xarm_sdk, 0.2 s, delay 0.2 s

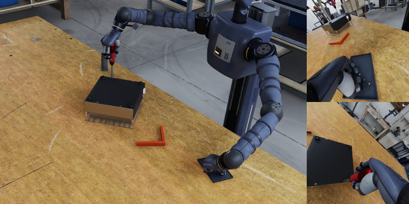R 607 -294 243, -7 -3 -100, 97 22 -8, 21, tips 16 29 124, 23 65 125, 6 65 124, -10 43 56, -22 42 51. L 505 442 1, -27 -5 -96, -17 99 0, 3, tips 18 -34 106, 18 -60 108, 6 -44 74, -10 -41 66, -22 -39 60. Base. Camera 1475 1273 1152, -49 -67 -55, -83 56 6
right.set_servo_cartesian([606.6, -294.0, 243.3, -175.6, 0.7, 102.7])
right.set_gripper_position(186)
right.move_thumb(16.3, 29.2, 123.8)
right.move_index(23.3, 65.2, 124.9)
right.move_middle(6.2, 65.3, 124.1)
right.move_ring(-10.0, 43.3, 55.7)
right.move_little(-21.6, 41.5, 50.7)
left.set_servo_cartesian([504.8, 441.7, 1.0, -179.9, -16.1, -170.4])
left.set_gripper_position(24)
left.move_thumb(17.8, -34.0, 106.2)
left.move_index(18.2, -59.8, 107.8)
left.move_middle(6.2, -43.5, 73.6)
left.move_ring(-10.3, -40.6, 66.4)
left.move_little(-21.5, -39.0, 59.7)
base.move(0.0, 0.0, 0.0)

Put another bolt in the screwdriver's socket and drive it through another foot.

right.set_servo_cartesian([606.0, -293.9, 236.9, -174.9, 0.6, 102.8])
right.set_gripper_position(54)
right.move_thumb(20.7, 64.1, 108.7)
right.move_index(21.3, 46.8, 118.7)
right.move_middle(5.7, 49.7, 117.8)
right.move_ring(-10.1, 43.6, 55.6)
right.move_little(-21.2, 41.5, 50.7)
left.set_servo_cartesian([505.5, 440.5, -2.2, -179.8, -16.1, -170.4])
left.set_gripper_position(20)
left.move_thumb(17.9, -34.0, 106.2)
left.move_index(18.4, -60.5, 107.7)
left.move_middle(6.1, -43.7, 73.9)
left.move_ring(-10.3, -40.7, 65.9)
left.move_little(-21.3, -38.9, 59.7)
